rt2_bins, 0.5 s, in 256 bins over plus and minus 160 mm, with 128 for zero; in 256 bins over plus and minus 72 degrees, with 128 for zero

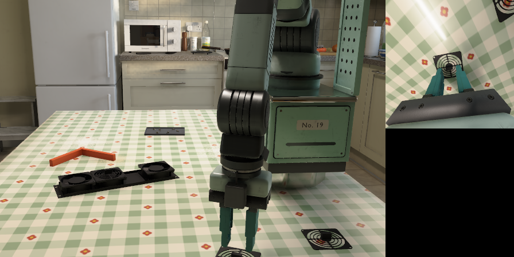R 221 398 41, 0 0 -100, -91 41 0, 31. Camera 362 1009 400, -10 -96 -25, -100 10 1

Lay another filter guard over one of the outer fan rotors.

0 129 127 111 128 128 129 171
